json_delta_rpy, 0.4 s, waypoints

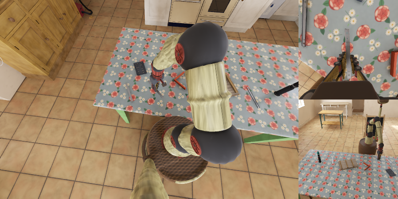R 452 -21 838, 2 0 -100, 31 -95 0, 14. Base. Camera 31 173 1648, 38 -13 -91, -31 -95 0

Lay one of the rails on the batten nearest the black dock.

{"arm": {"position": {"x": -13.0, "y": -73.5, "z": 13.8}, "rotation": {"roll": -0.2, "pitch": 0.2, "yaw": -23.0}, "grip": 0.00}, "base": {"forward": 0.0, "left": 0.1, "turn_left": 0.0}}
